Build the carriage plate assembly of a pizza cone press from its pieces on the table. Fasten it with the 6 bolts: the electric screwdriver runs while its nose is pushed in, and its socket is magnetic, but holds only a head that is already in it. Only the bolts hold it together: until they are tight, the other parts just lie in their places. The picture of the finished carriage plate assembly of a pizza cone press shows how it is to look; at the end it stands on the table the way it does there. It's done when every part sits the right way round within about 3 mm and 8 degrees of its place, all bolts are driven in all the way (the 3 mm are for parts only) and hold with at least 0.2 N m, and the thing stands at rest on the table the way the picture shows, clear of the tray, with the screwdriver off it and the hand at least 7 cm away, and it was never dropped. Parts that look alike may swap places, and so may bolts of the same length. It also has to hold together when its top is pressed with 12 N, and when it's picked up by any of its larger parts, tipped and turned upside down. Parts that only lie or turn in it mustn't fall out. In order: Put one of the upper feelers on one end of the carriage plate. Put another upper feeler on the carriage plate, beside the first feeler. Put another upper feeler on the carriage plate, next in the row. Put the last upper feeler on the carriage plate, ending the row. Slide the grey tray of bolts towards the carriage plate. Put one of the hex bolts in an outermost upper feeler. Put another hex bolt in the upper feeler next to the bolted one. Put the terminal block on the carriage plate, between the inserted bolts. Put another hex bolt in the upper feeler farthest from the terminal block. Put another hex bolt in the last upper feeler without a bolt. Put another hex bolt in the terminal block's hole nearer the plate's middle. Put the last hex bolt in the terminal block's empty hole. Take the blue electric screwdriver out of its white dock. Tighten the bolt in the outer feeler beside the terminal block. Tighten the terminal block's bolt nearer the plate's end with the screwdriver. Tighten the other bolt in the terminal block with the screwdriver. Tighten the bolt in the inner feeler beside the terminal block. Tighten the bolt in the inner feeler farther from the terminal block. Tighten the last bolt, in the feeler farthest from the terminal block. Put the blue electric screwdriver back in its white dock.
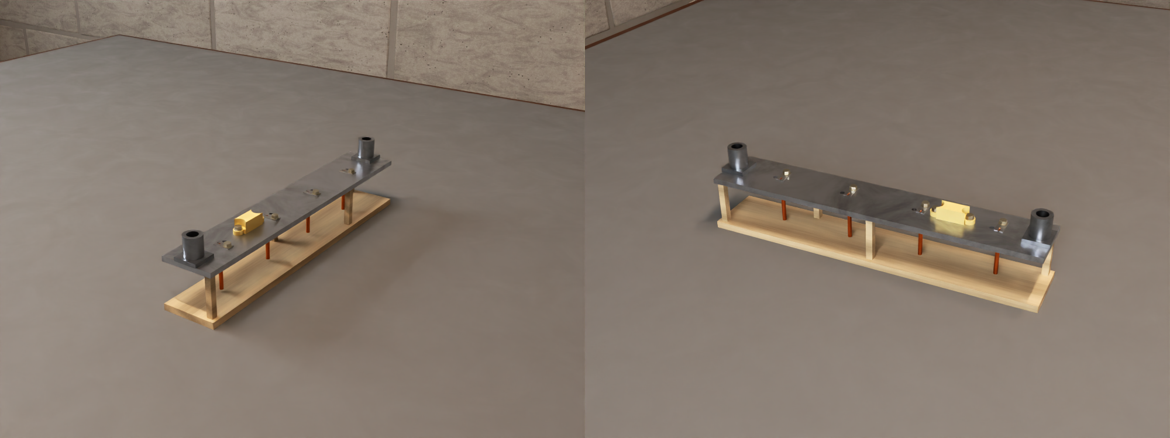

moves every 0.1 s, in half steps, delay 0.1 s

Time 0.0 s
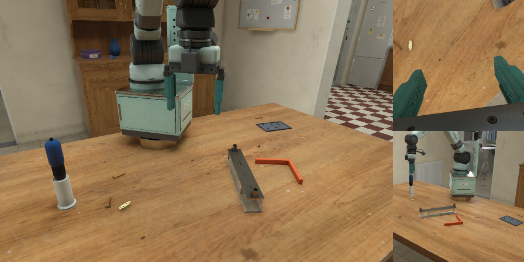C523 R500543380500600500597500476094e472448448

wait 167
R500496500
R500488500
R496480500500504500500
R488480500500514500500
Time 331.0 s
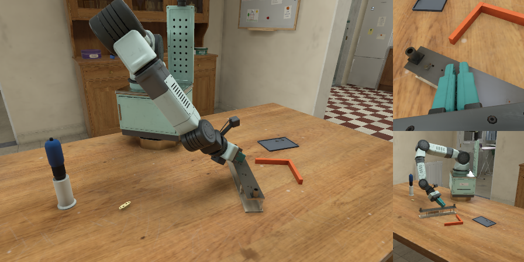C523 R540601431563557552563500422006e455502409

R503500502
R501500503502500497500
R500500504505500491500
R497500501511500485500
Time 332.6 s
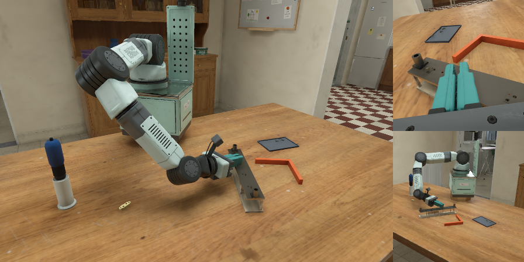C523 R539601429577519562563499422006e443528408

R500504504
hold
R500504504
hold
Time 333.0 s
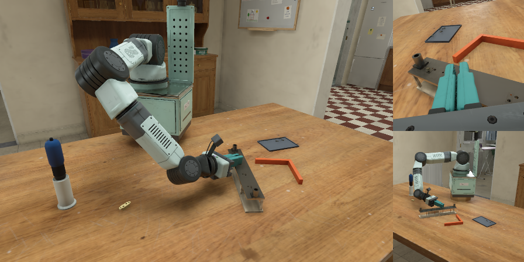C523 R539601430577519561563499422006e442528408

hold
R500502500
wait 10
R500500500500500500514
R500500500500500500504
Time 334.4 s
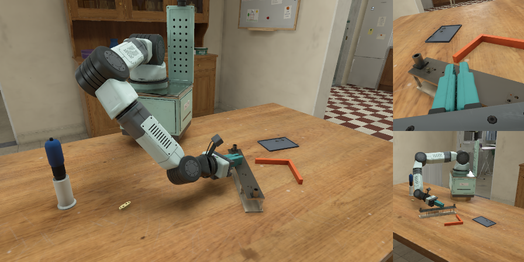C523 R539601430577519562563499422006e443528408

hold
hold
hold
hold
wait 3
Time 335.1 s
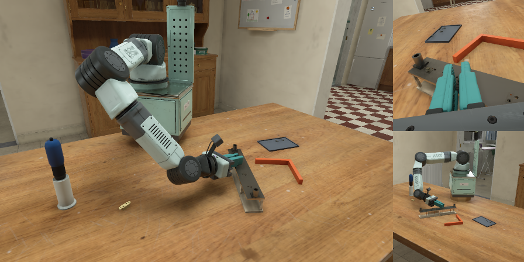C523 R539601430577519562563499422010e443528408

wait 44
R500494500
R500486500499500502540
R491478495500500507540
R482474487503500515540
R469476478504500525540
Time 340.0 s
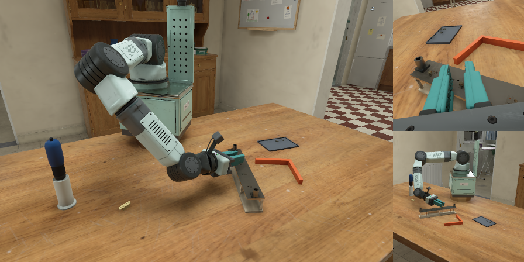C523 R537598429576521562563502422034e442521408

R461482471503502534536
R451486465503504543500
R442488460504506549500
R439490458503510550500
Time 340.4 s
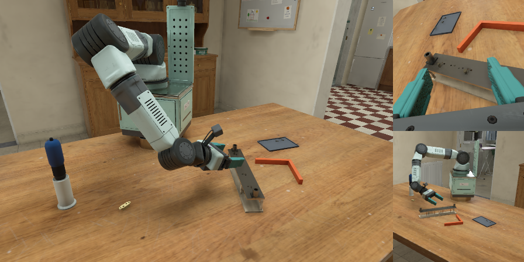C523 R528594423569539561558521421077e446503409

R436494459501512551500
R433496459499516550500
R433498459497518549500
R433500457495520548500
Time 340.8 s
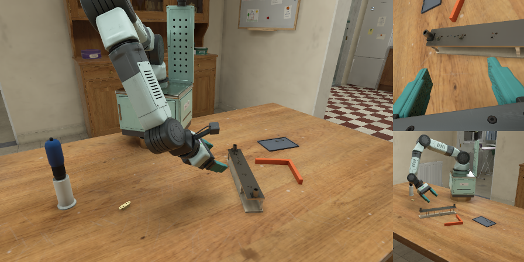C523 R514593414556562555538540416077e452486414

R430502458494522547500
R429504459493524544500
R431506460491526543500
R428508461490528542500
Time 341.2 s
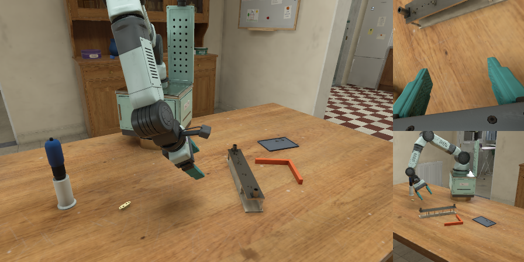C523 R499594405540581543508544411077e459476420

R426508464486530540500
R422510462485532538500
R424512463483532534500
R422516462481534533500
